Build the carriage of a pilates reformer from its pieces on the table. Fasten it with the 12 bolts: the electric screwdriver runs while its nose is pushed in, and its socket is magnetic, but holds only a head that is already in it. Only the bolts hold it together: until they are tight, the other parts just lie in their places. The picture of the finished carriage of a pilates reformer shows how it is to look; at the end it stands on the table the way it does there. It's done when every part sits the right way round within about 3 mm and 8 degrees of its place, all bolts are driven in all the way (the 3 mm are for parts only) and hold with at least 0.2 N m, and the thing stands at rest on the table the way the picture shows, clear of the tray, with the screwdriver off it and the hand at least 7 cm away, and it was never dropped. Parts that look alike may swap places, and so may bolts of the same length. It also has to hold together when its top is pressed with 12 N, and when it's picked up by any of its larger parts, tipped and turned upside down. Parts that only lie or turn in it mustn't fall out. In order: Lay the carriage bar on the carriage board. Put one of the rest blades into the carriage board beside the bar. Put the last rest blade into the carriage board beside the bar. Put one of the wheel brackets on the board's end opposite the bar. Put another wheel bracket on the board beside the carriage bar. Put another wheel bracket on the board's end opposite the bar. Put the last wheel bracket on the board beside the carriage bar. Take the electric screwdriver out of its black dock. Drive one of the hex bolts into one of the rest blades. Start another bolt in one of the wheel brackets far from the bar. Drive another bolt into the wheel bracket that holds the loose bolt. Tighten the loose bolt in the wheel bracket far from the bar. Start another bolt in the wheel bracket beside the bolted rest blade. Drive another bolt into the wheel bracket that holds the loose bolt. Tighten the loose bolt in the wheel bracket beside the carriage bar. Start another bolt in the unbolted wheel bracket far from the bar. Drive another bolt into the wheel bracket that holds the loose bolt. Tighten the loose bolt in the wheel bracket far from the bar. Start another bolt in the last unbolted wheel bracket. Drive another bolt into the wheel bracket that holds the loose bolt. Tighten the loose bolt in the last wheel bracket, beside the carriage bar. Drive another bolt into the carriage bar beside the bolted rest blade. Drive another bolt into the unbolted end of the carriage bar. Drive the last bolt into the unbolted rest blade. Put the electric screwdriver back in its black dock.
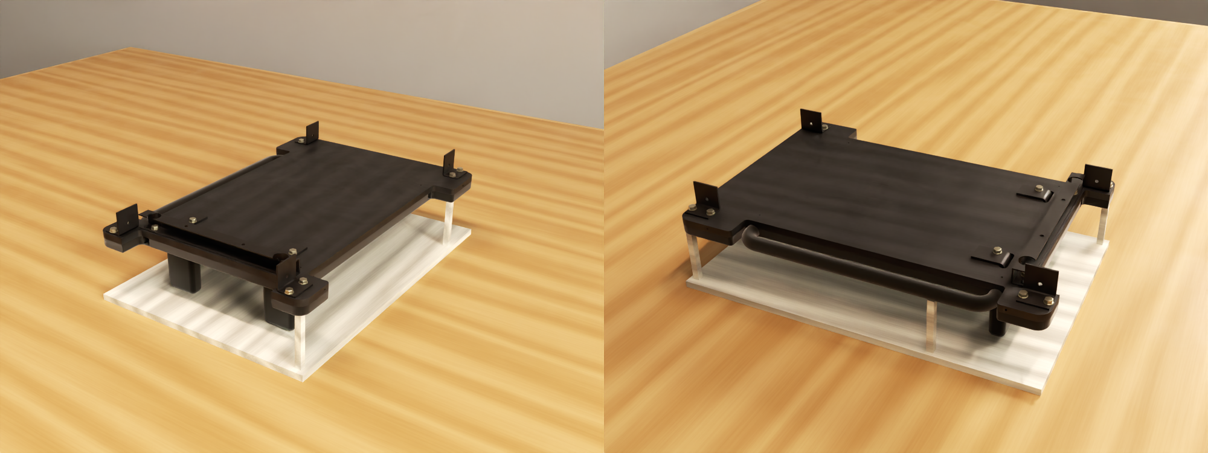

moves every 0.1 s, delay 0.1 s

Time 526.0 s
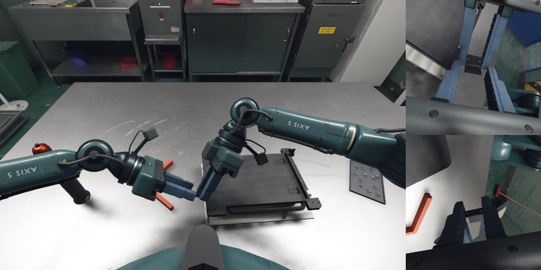C544 R494608310455571446523450416023e584566304 L490606311587550493522449417033e377566279 E500544

hold
hold
L500500500500500500497
hold
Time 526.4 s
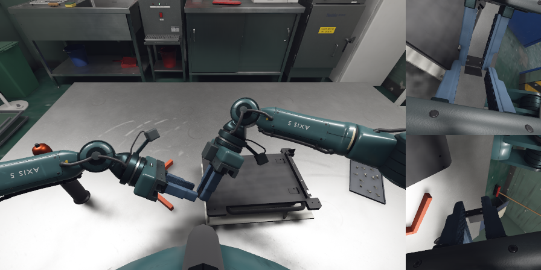C544 R494608310455571446523450416023e584566304 L490606311587549492522449417030e378566279 E500544

L500500500500500500497
hold
L500500500500500500497
hold
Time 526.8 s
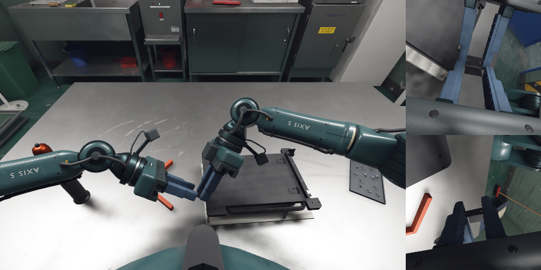C544 R494608310455571446523450416023e584566304 L490606311587549492522449417024e378566279 E500544

L500500500500500500497
hold
L500500500500500500497
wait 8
R500500500500500500514
R500500500500500500509
hold
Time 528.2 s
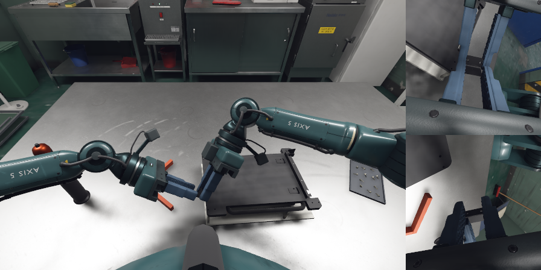C544 R494608310455571446523450416027e584566304 L490606311587549492522449417022e378566279 E500544

hold
R502497503
R507490508
R510485511
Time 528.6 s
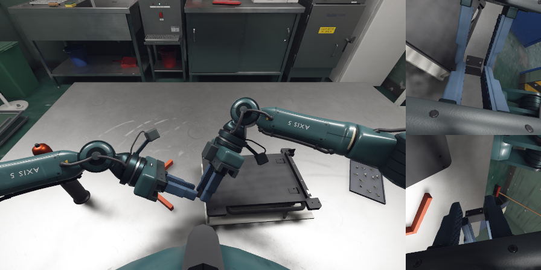C544 R494608311455571446523450416032e584566304 L490606311587549492522449417022e378566279 E500544

R510485512
R506490508
R503496504
hold
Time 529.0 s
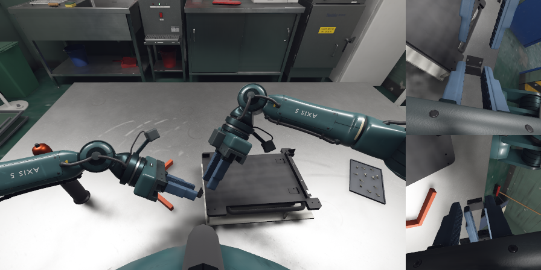C544 R498602315455571446523450416032e586562305 L490606311587549492522449417022e378566279 E500544

hold
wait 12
R501498501 L500500500501502501500
R505494504501499501500 L502500499506508502500
R511491507504496503504 L504500498511516504500
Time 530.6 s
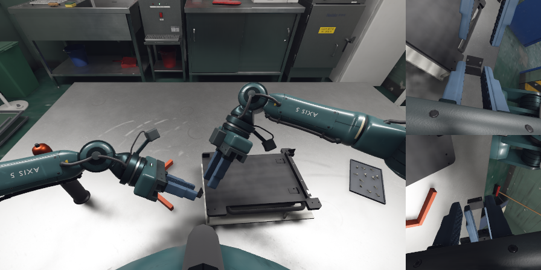C544 R499602316455571446523450416032e586562305 L490606311586550491520451415022e379566280 E500544

R516495505512488507500 L506500498516523506500
R520499503519481511500 L507500498520527507500
R522501502521478513500 L506501498521528507500
R523501503521476512500 L505502498521529508500
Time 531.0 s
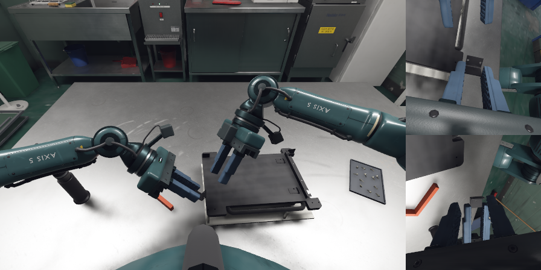C544 R506600318457576452545472415036e593561302 L492606310575562477491475404022e386565290 E500544

R523502503521475511500 L505502499521529508500
R523502502521475510500 L505501500521529508500e525486525
R523501503521474510503 L506501500520529509500
R523501504521473509500 L506501501520529510500
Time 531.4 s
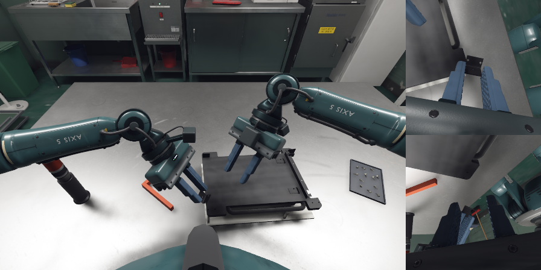C544 R516600320460583461576506435036e600560297 L494607311554578470451501413022e396560300 E500544

R523501504520473507500 L506501502520529510500
R522500503520473506497 L505500503519529510500
R522500503520472506500 L505500502519529511500
R522501503519471505500 L506499502519529512500
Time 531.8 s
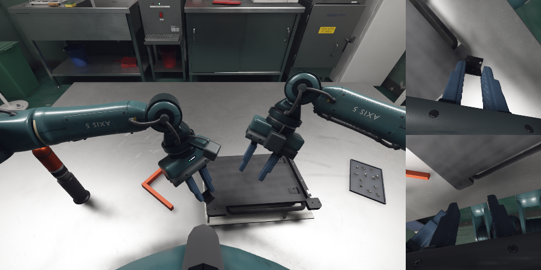C544 R526601322464589472592530476036e606559292 L497607312529593477418512444022e409553308 E500544

R522501503518472504500 L506499503518529513500
R522501503518471503500 L506501504516526513500
R522501503518471502500 L504509503512520510500
R523501503517470501505 L502517502508513507500
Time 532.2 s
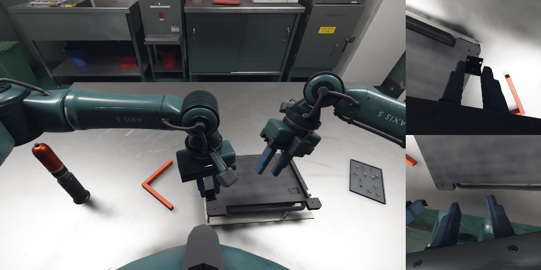C544 R535601324469593482590535526036e611557286 L499607314505600495401504484022e423547313 E500544

R523501503516470500500 L501520502
R523500504516469498500e511491486 L501518501501501501500
R522500504515469497500 L500510500
R522500503515469497500
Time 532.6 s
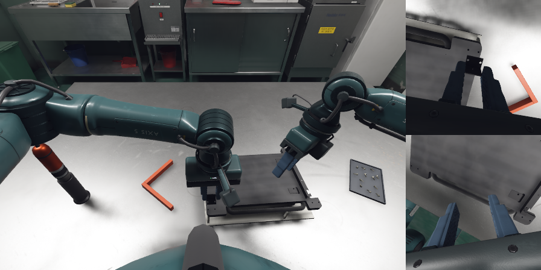C544 R545602325476597493568522570041e616556280 L500616314500600500400500492022e426550313 E500544

R522501503514470497500 L500501500
R520501503512472496503
R516501502509479496500
R511501500506486497500
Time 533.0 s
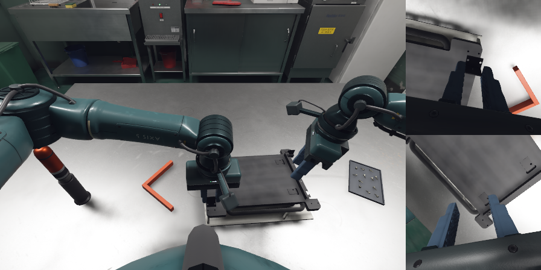C544 R554603327482598503533503594044e620554274 L500617315500600500400500492022e425550313 E500544

R505500500503493499497
R501500500
hold
hold
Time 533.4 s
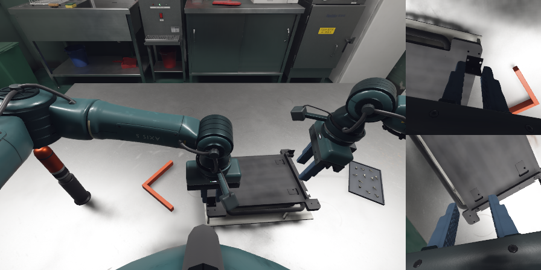C544 R556603326483598505524499597041e621553273 L500617314500600500400500492022e426550313 E500544

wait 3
R500500500500500499503
hold
hold
R500500500500500500497
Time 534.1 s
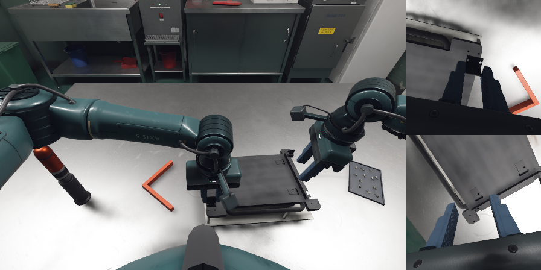C544 R556603326484599505524499597044e621553273 L500617314500600500400500492022e425550313 E500544

hold
hold
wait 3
R500500500500500500503
hold
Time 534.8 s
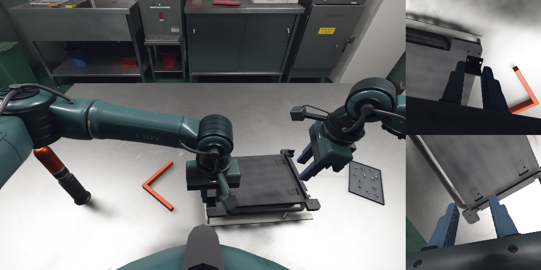C544 R556603327484598505524499597044e621553273 L500617314500600500400500492022e425550313 E500544

R500500500500500500497
hold
R500500500500500500497
hold
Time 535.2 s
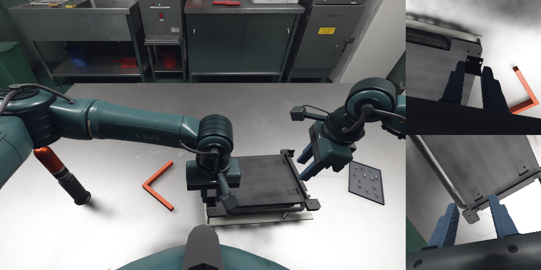C544 R556603327484598505524499597041e621553273 L500617314500600500400500492022e425550313 E500544

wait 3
R500500500500500500503
hold
R500500500500500500497
hold
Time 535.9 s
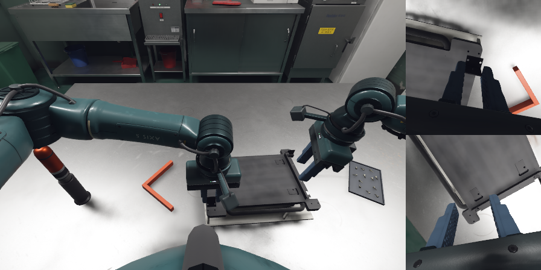C544 R556603327484598505524499597044e621553273 L500617314500600500400500492022e425550313 E500544

hold
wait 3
L500501500
R500500500500500500503 L500503500
L500505499
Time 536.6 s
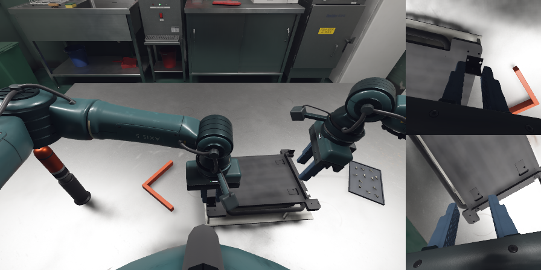C544 R556603327484598505524499597044e621553273 L500617314500600500400500492022e425551313 E500544

R500500500500500500497 L500505499
L501505500
L501505500
L501506500
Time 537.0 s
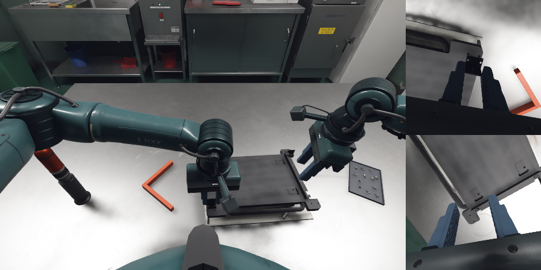C544 R556603327484598505524499597041e621553273 L500619314500600500400500492022e426551313 E500544

L500505500
L500505499
R500500500500500500503 L500505499
L500505499
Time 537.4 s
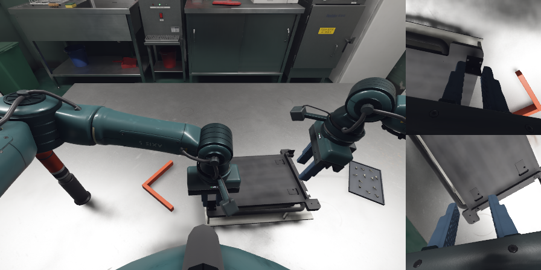C544 R556603327484598505524499597043e621553273 L500622314500600500400500492022e426553313 E500544

R500500500500500500497 L500505500
L500505500
L500503501
L500502501
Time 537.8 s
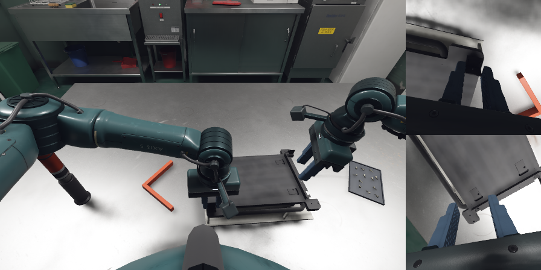C544 R556603327484598505524499597040e621553273 L500624314500600500400500492022e426554313 E500544

L500502501
L499503501
L499503501
L499503501
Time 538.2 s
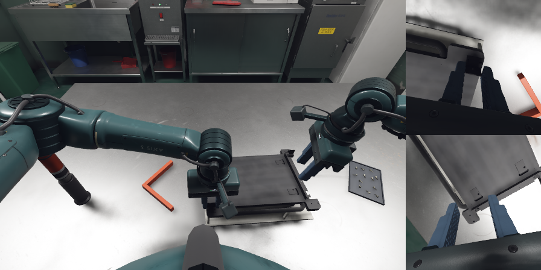C544 R556603327484598505524499597040e621553273 L500625314500600500400500492022e426554313 E500544

L500500500
hold
hold
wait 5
L500500500500500500507
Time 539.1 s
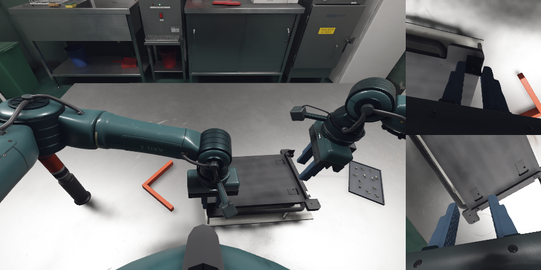C544 R556603327484598505524499597040e621553273 L500625314500600500400500492022e426554313 E500544

hold
hold
hold
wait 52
L500494500
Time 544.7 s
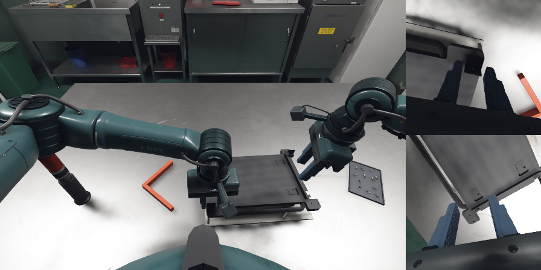C544 R556603327484598505524499597040e621553273 L500625314500600500400500492029e426554313 E500544

L500487500
L500482500
L500479499
L500473499
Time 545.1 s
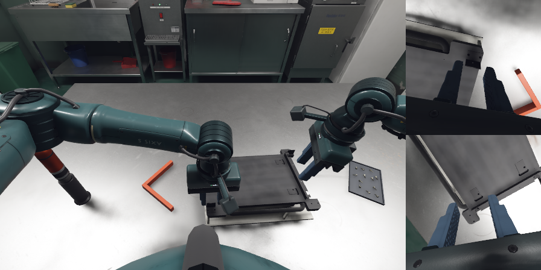C544 R556603327484598505524499597040e621553273 L500617314500600500400500492029e426551313 E500544

L500468500
L500470500
L500476500
L500487501
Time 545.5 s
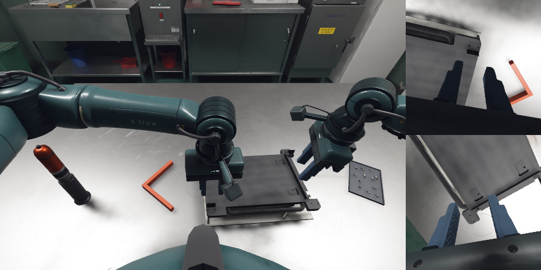C544 R556603327484598505524499597040e621553273 L500605314500600500400500492029e425544314 E500544

L500496501
hold
hold
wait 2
B499497500
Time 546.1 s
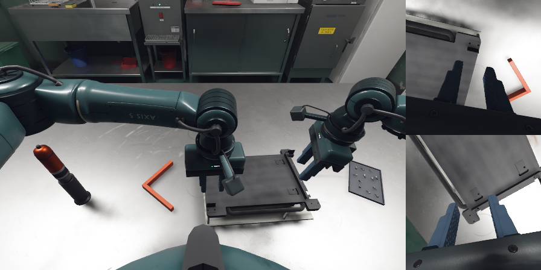C544 R556603327484598505524499597040e621553273 L500604314500600500400500492029e425544314 E500544

B498493500
B496489500
B494485500
B493481500
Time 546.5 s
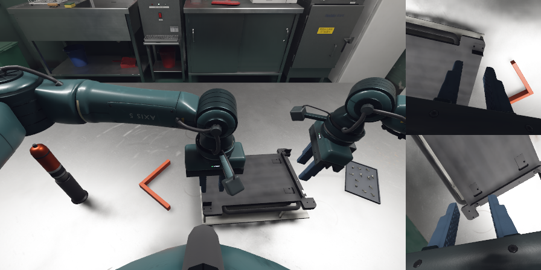C544 R556603326484599505524499597040e621553273 L500604314500600500400500492029e425544314 E500544

B492477500
B491473500
B490470500
B488468500
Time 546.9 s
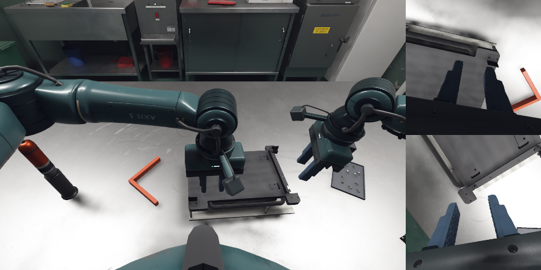C544 R556603327484599505524499597040e621553273 L500604314500600500400500492029e425544314 E500544

B487466500
B487464500
B487463500
B487462500
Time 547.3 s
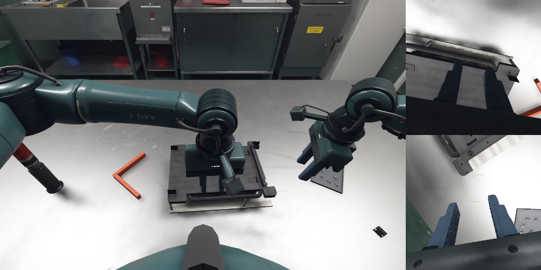C544 R556603327483598505524499597040e621553273 L500604314500600500400500492029e425544314 E500544

B487462500
B487462501
B487464501
B487465500
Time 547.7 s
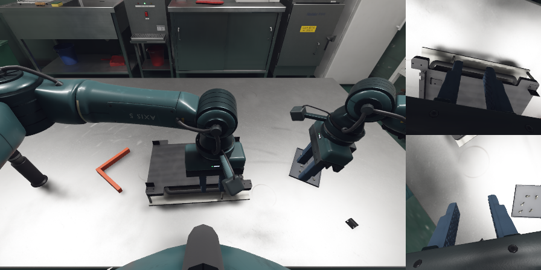C544 R556603327483598505524499597040e621553273 L500604314500600500400500492029e425544314 E500544

B488467500
B490470500
B491473500
B491475500
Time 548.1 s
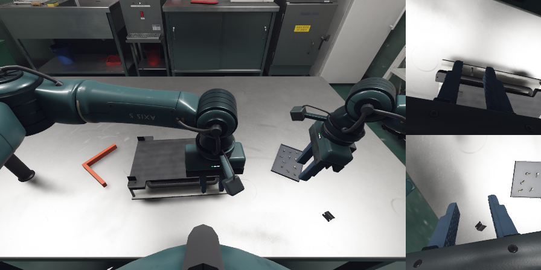C544 R556603326483598505524499597040e621553273 L500604314500600500400500492029e425544314 E500544

B492479500
B494483500
B496487500
B497492500
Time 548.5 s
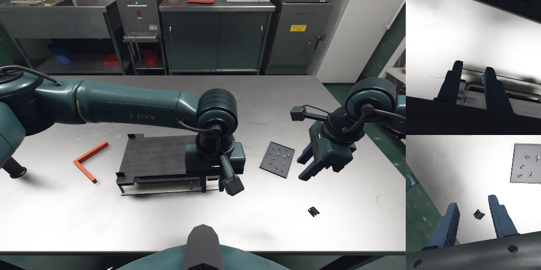C544 R556603327483598505524499597040e621553273 L500604314500600500400500492029e425544314 E500544

B498496500
hold
hold
L500500500
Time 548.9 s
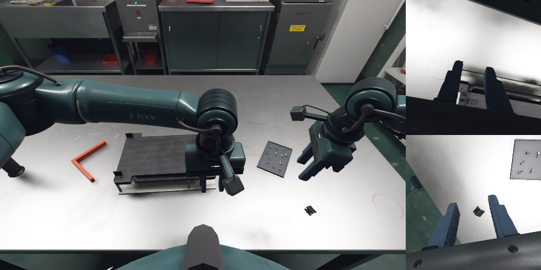C544 R556603327484598505524499597040e621553273 L500604314500600500400500492029e425544314 E500544

hold
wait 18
R501501500500499500504
R505507497501495498500
R510515494501489497500
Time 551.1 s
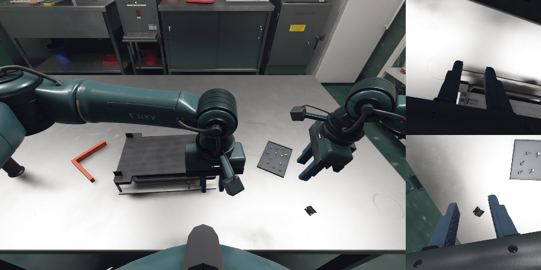C544 R556603326484599505523499597044e621554272 L500604314500600500400500492029e425544314 E500544

R516524491501480495500
R523532489501473493504
R526537487500469491500
R526538488500469492500
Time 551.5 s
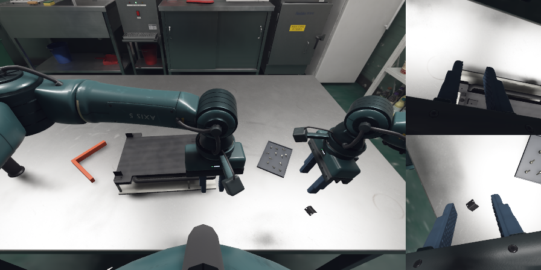C544 R563613323490599503496497600048e623554269 L500604314500600500400500492029e425544314 E500544

R521536491499475494500
R515534494499483496500
R507527497500491498500
R502520499500497499504
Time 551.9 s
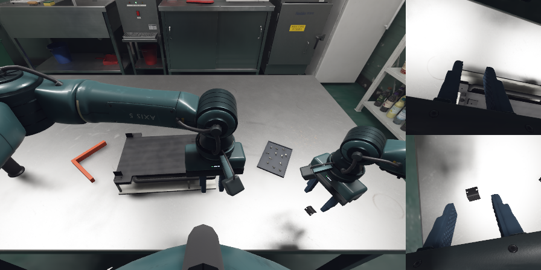C544 R572630318499600500458500591048e623558265 L500604314500600500400500492029e425544314 E500544

R500511500
R500504500500501500497
hold
hold
